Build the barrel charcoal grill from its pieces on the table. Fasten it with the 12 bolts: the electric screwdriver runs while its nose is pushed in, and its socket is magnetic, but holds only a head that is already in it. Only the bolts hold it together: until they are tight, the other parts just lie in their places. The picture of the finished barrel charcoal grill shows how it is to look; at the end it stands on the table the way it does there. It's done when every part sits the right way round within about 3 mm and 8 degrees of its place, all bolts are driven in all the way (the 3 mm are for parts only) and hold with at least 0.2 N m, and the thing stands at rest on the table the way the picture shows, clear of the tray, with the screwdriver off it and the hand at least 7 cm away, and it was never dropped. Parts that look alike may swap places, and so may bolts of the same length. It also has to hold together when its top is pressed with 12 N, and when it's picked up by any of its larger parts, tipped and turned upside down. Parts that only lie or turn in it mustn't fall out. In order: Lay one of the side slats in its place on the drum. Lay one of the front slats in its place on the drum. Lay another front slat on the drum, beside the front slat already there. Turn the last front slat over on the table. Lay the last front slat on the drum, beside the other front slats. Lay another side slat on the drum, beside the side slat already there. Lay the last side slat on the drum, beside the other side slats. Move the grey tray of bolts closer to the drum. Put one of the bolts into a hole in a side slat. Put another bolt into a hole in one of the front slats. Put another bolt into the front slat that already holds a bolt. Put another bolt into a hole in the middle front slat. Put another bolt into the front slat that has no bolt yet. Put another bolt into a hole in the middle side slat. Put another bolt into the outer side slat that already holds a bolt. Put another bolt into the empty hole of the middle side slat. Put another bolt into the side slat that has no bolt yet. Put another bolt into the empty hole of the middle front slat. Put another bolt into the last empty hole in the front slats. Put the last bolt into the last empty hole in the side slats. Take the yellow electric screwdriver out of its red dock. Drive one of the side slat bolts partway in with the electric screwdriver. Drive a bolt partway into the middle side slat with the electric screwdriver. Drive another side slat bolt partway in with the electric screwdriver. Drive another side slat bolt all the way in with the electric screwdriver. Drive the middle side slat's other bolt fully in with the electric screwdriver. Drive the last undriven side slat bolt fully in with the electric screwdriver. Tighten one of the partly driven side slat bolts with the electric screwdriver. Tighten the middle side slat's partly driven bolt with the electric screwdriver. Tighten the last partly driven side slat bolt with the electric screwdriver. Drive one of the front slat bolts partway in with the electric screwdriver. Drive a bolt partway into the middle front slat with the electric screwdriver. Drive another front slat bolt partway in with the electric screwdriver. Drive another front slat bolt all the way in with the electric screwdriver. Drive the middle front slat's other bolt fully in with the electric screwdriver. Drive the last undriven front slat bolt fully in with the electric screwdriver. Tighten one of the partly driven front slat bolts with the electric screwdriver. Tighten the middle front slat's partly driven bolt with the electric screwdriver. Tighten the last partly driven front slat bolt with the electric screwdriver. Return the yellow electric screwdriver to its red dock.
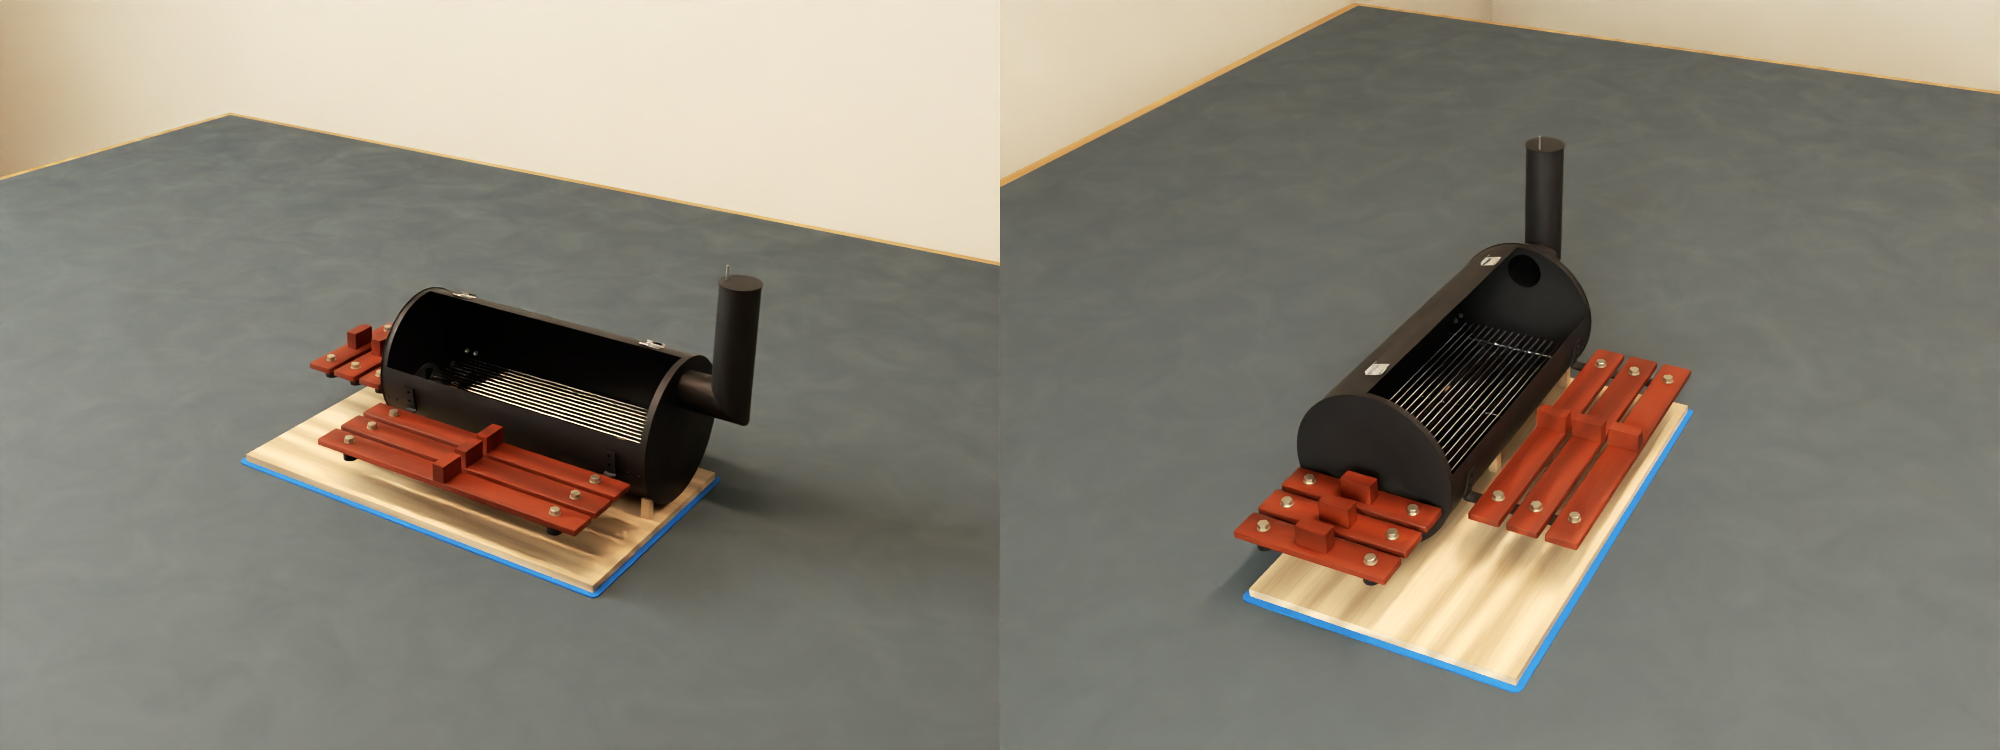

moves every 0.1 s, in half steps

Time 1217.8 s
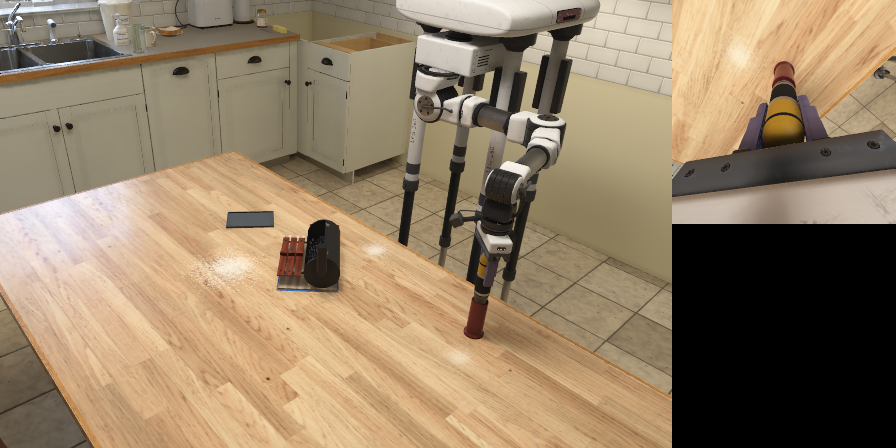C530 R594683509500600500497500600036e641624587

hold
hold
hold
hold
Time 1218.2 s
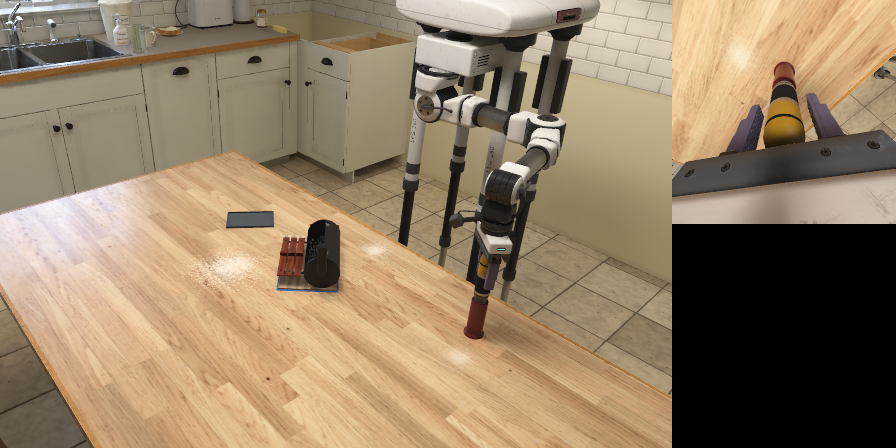C530 R594683509500600499497501600056e641624587

R500498500500500500503
R500484500
R500462500500500500506
R500438502
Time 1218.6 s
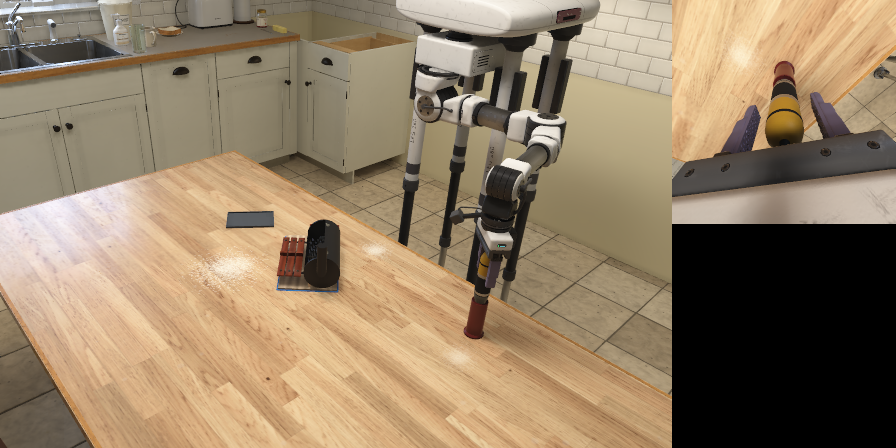C530 R594680509500600499497501600065e641622587

R500422502500500500504
R500420500
R500426498
R500444500
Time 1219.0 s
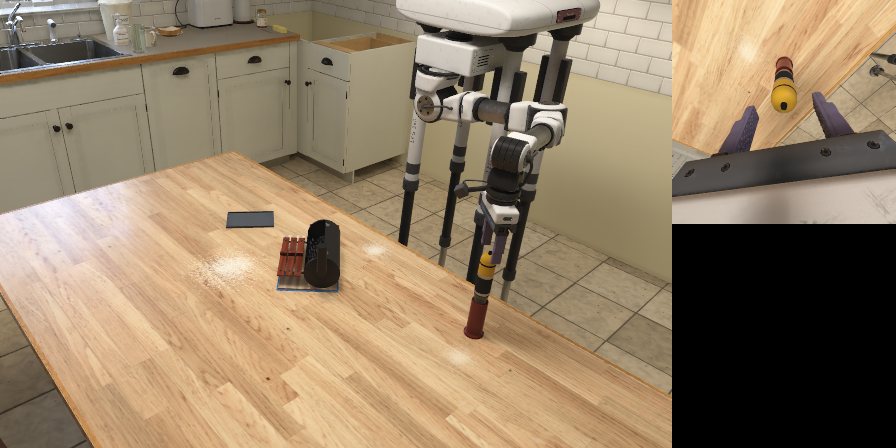C530 R594663509500600499497501600069e640614587

R500464500
R500482500
R500494500500500500504
hold
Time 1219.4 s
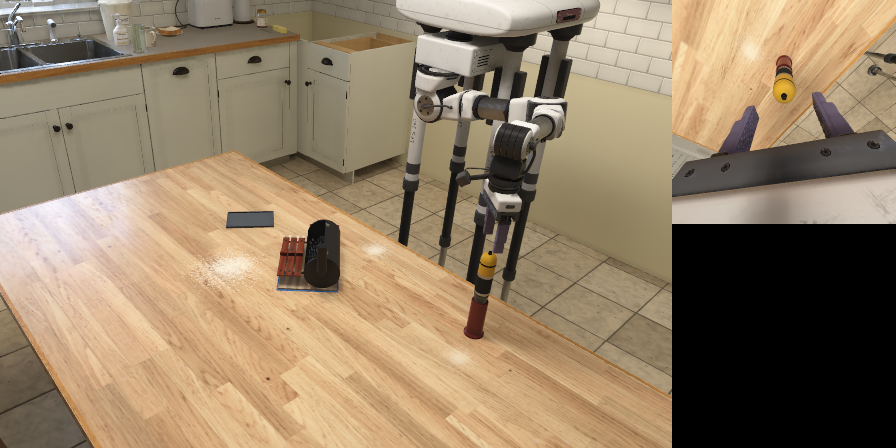C530 R594658509500600499497501600069e639611587

R500500500
hold
R500500500502500500497
hold
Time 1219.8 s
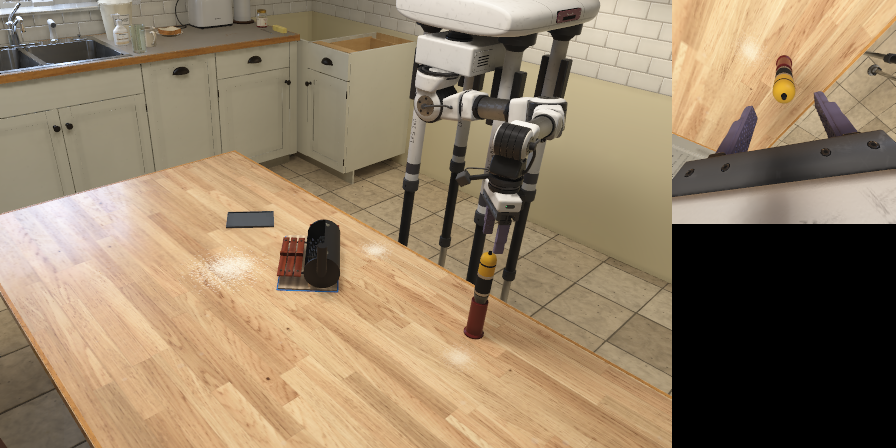C530 R594658509500600499497501600073e639611587

R500500500500500500500
hold
hold
hold
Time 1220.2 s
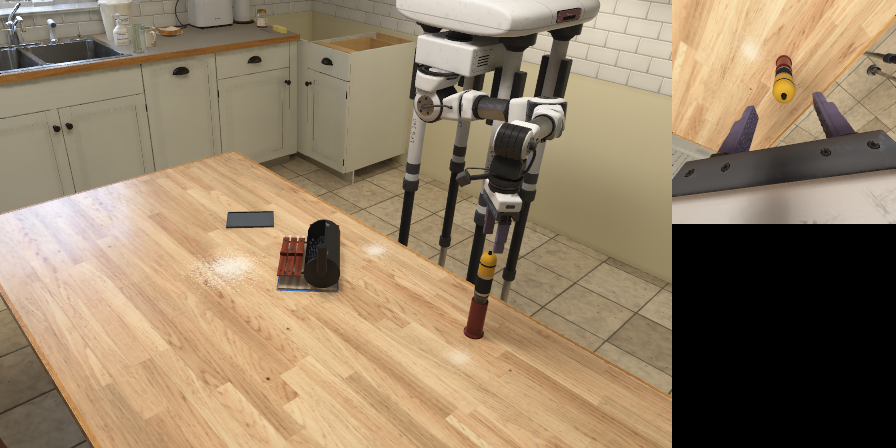C530 R594658509500600500497500600070e639611587

hold
hold
hold
hold
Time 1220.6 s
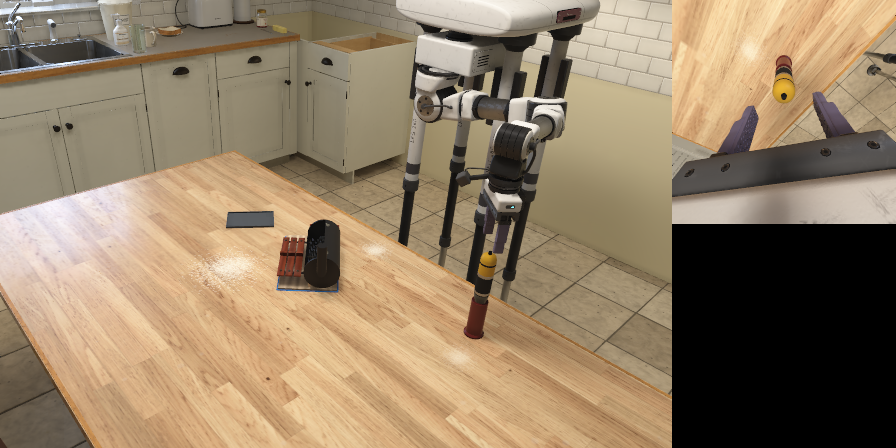C530 R594658509500600500497500600070e639611587

hold
hold
hold
hold
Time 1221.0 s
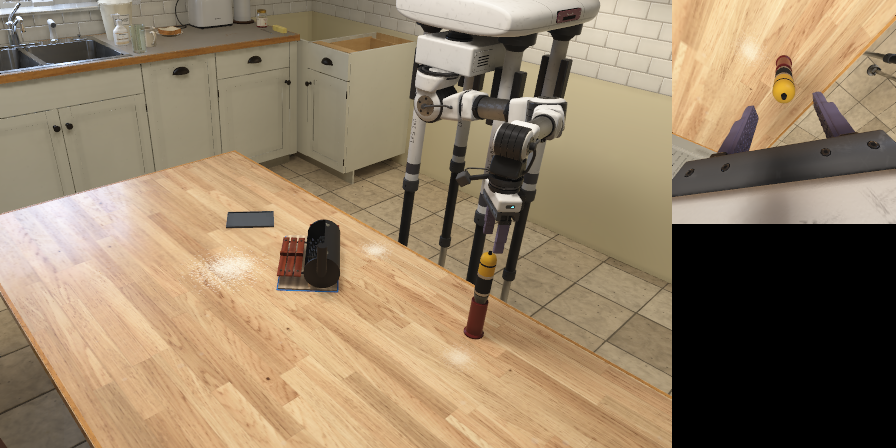C530 R594658509500600500497500600070e639611587

done
